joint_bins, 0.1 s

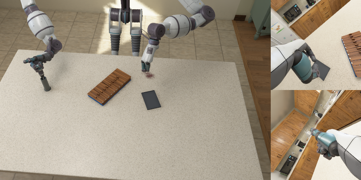R joints 72 68 -107 104 -44 -64 -136, 711 -445 250, 91 41 2, 41 -91 -5, 0, tips 85 117 98, 32 44 79, 7 42 72. L joints 39 51 -42 123 36 -75 41, 593 201 213, 0 0 -100, -98 21 0, 0, tips 24 -43 133, 27 -74 135, 9 -54 93. Torso joints 560. Base. Camera 1721 210 1376, -63 -4 -77, -8 100 1

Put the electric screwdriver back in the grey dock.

127 127 128 126 127 128 129 0 128 128 128 128 128 128 128 128 128 128 128 128 128 128 128 128 0 128 128 128 128 128 128 128 128 128 128 128 128 128
